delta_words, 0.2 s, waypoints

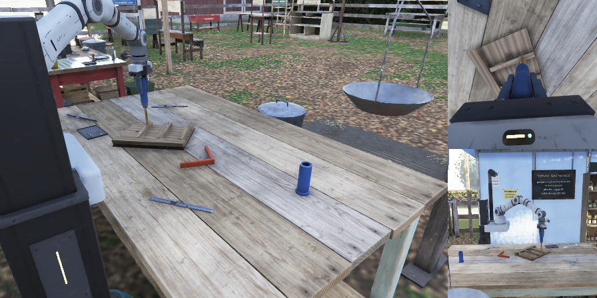R -366 376 1389, 0 100 0, 38 0 92, 32. Base. Camera 578, 0 44 90, 100 0 0

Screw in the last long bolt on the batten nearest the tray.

R down 9 tipaway 0 close 32 B500500500
